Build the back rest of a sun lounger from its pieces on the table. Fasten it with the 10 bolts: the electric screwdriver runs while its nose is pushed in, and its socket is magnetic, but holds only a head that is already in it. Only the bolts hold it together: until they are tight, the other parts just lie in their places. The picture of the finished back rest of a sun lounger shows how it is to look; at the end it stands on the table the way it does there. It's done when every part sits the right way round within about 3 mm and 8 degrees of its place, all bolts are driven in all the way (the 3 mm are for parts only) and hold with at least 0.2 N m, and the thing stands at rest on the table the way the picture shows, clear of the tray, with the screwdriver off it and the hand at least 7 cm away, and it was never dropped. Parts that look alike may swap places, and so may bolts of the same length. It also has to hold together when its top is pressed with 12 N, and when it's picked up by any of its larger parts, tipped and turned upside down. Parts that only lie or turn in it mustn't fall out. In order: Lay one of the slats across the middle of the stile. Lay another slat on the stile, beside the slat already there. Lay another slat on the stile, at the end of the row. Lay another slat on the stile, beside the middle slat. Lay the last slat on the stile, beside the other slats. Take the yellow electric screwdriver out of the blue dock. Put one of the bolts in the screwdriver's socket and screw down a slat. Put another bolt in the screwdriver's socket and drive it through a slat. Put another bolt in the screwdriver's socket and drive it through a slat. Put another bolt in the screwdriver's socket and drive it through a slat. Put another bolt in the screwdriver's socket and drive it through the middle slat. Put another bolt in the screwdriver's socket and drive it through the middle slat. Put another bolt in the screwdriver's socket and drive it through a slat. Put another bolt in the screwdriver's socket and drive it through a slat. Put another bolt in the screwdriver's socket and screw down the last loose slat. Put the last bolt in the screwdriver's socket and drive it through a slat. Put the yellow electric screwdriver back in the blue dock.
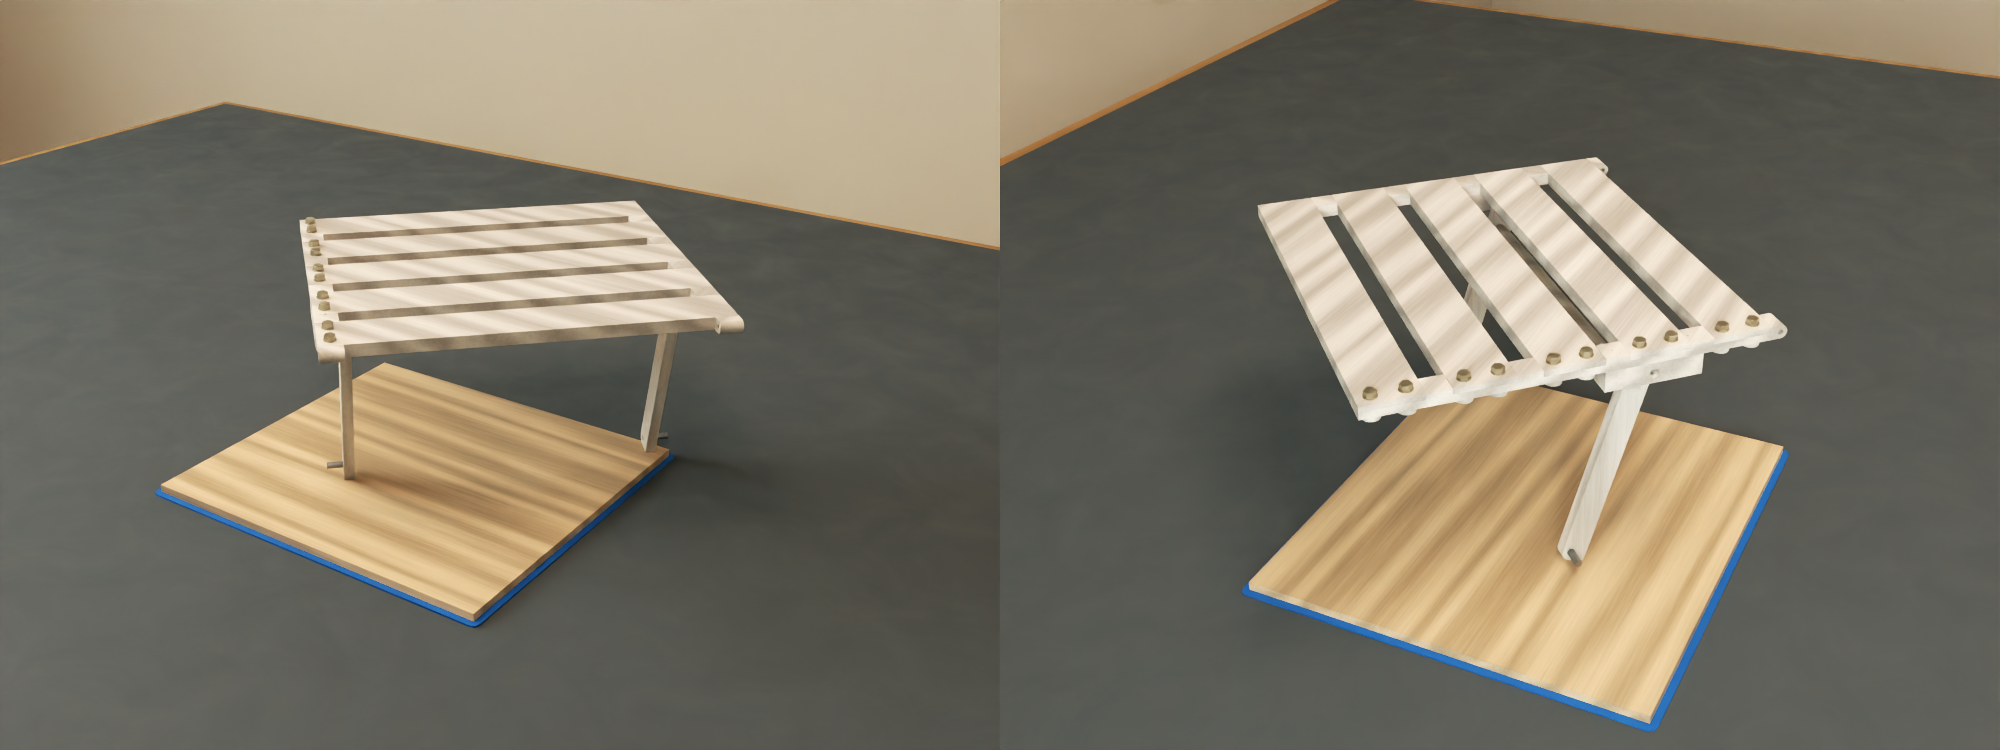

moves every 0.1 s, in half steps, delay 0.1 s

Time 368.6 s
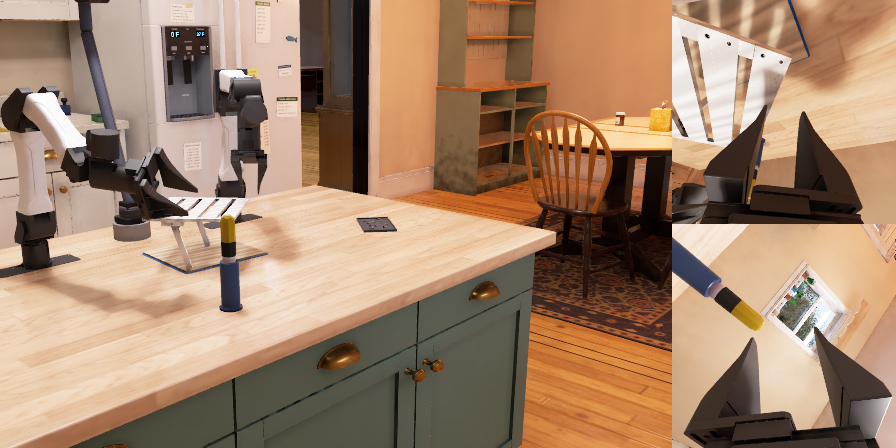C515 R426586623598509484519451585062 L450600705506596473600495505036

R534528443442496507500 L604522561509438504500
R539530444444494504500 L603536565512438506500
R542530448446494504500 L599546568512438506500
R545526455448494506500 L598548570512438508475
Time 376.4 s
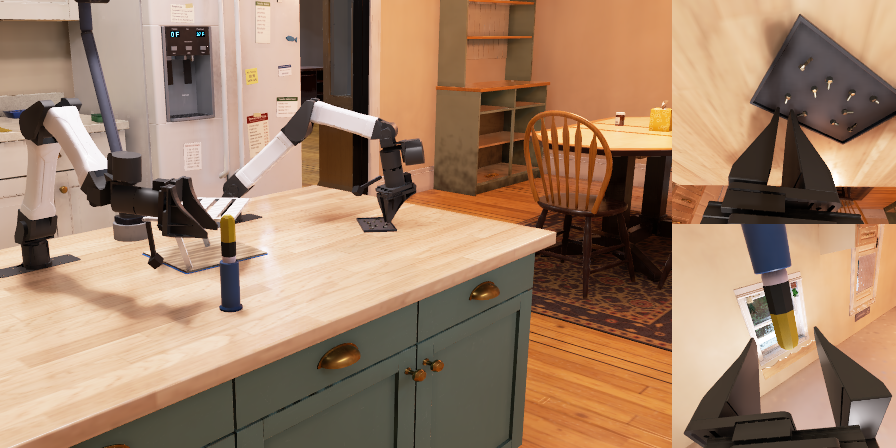C515 R440596608598507484515507599062 L537633764519597513463495593011

R552512496
R546512496
R536510496
R528512498
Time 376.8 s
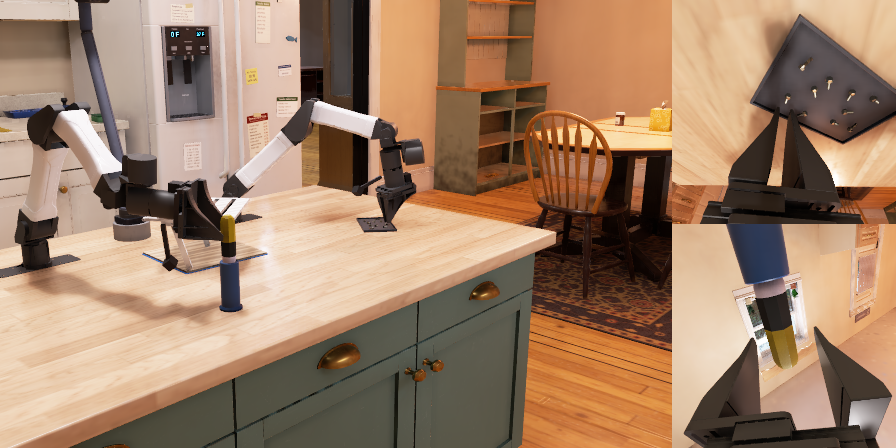C515 R447597607598507484515507599062 L537633764519597513463495593011

R520510498
R512510499
hold
R506508501502500502460
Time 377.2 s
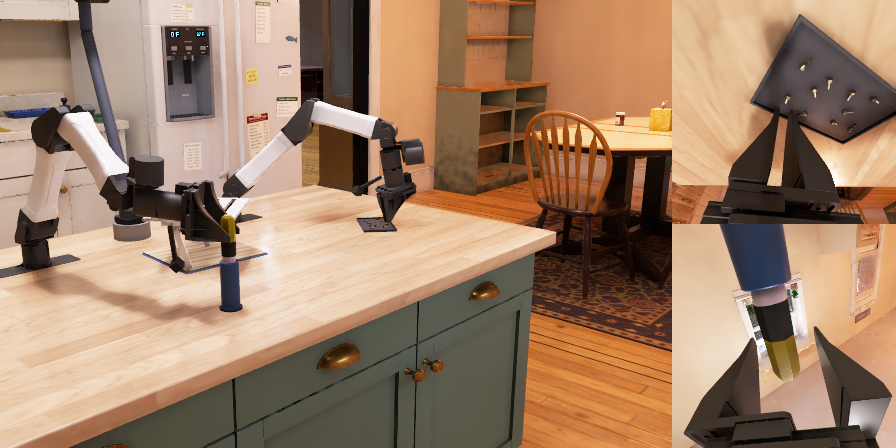C515 R450598607598507484515507599062 L537633764519597513463495593011

R506508501502500502460
R506508501502500502460
R506508501502500502477
hold
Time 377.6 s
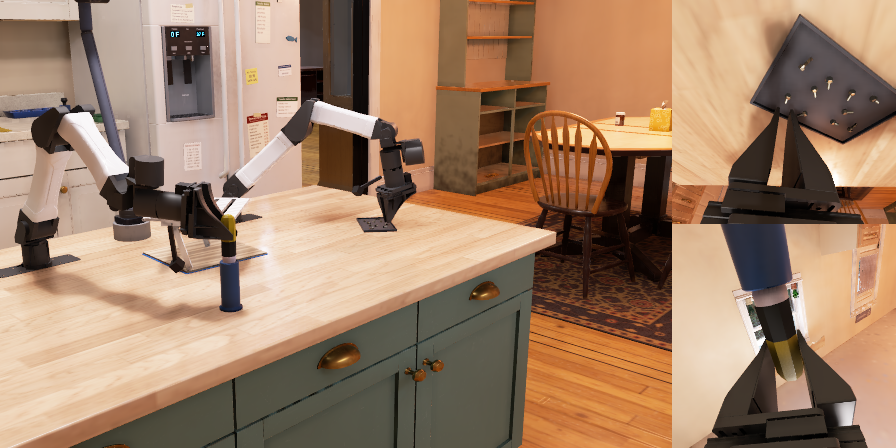C515 R450598607598507484516508598028 L537633764519597513463495593011

hold
hold
hold
hold
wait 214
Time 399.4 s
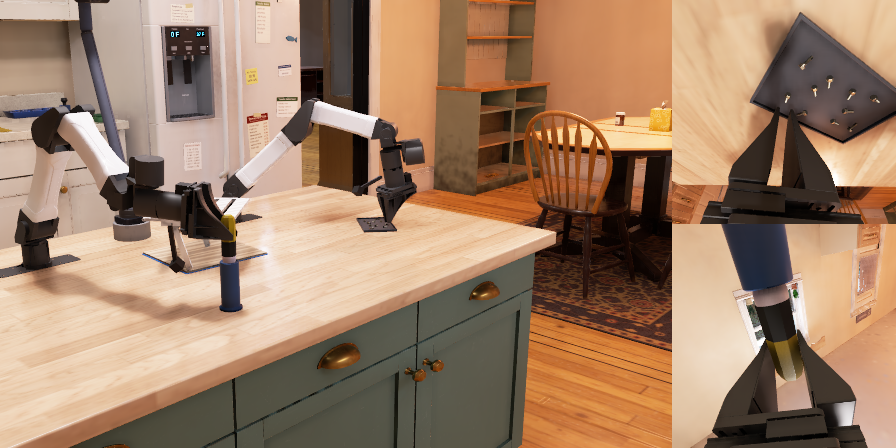C515 R450598606598507484516507598028 L537633764519597513463495593011

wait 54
L499510504
L497518503501500504500
L495528503501502504500
L492534502501502506500
L492536502
L495530503501502506500
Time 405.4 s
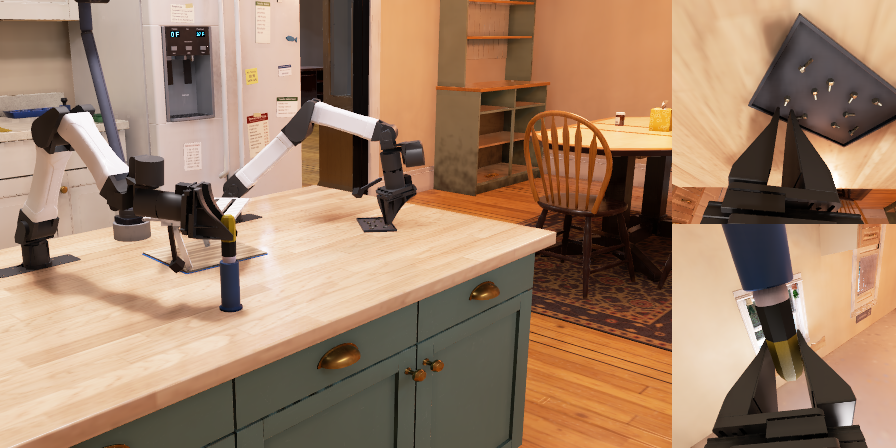C515 R450598606598507484516507598028 L537635764518597513463494593011

L497526503
hold
hold
L496520501
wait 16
L496520501
L496520499
L496518501
hold
hold
L496518501501500504489
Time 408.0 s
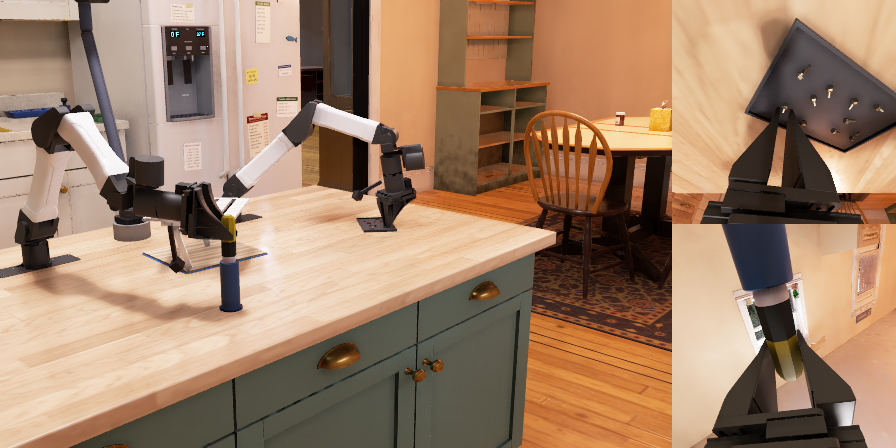C515 R450598606598507484516507598028 L537637764517598513464494593011

hold
hold
hold
L496512501
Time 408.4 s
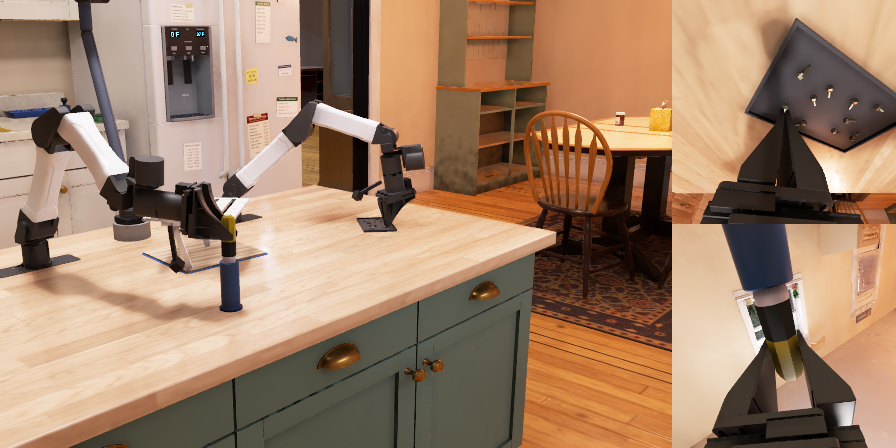C515 R450598606598507484516507598028 L537637764517598513464494593001

L496500501500500502500
L498488498
L500478498500500500500
L504474499
hold
L504488499500500498500
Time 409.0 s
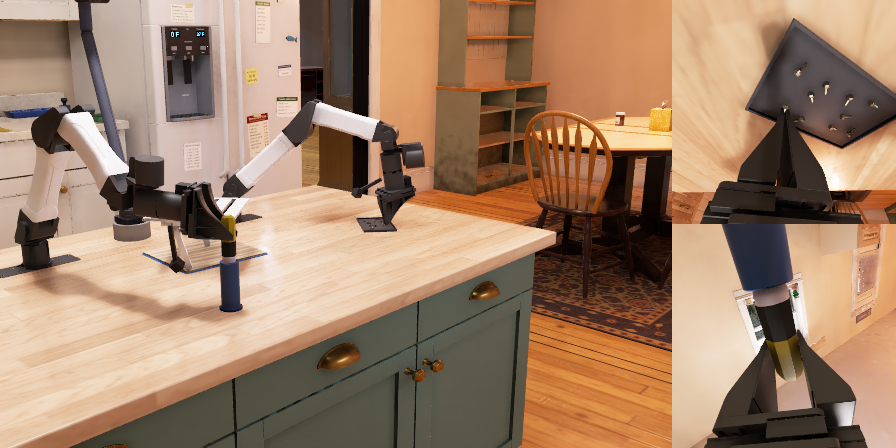C515 R450598606598507484516507598028 L536634764517598514464493593001

hold
hold
hold
hold
hold
hold
hold
hold
hold
L502492500
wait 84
R507490503500498498500 L490490494498500500500
R509466502497498495500 L473488488493500506500
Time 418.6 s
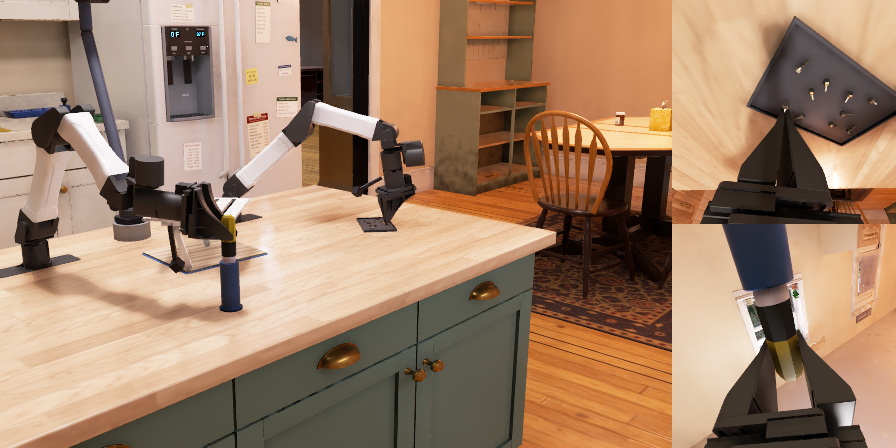C515 R450597606598507484516507598028 L536634764517598513464493593001

R509446504494498491500 L445480482489496515500
R507428503491498488500 L420468473484494520500
R507402505489498486500 L404460466481494525500
R507374505488498482500 L393456463477492526500
